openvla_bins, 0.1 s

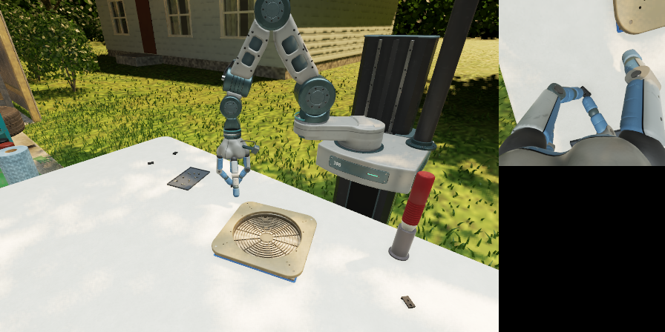R -54 50 947, 1 93 38, -99 6 -10, 5, tips 0 -10 157, 98 0 156, 0 14 157, -98 0 156. Base. Camera 523, 0 -88 -47

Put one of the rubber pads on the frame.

128 125 126 128 128 128 0 128 128 128 128 128 128 128 128 128 128 128 128 128 128 128
